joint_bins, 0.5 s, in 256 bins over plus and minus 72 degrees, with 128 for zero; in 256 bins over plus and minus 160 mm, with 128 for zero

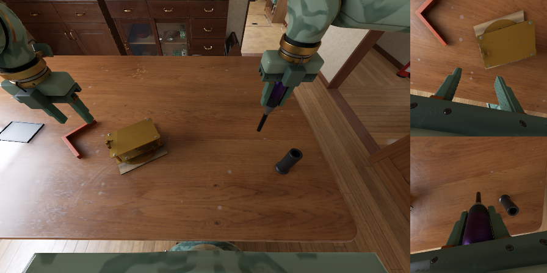R joints 119 41 -102 106 -109 105 -150, 485 -178 243, 0 1 -100, 0 -100 -1, 34. L joints 83 67 -61 115 138 -132 95, 442 337 222, 0 0 -100, 0 -100 0, 60. Torso joints 268. Base. Head 0 55. Camera 168 0 532, 57 0 -82, 0 -100 0

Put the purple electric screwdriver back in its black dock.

131 137 127 137 128 130 128 0 128 128 128 128 128 128 128 138 128 128 128 128 128 128
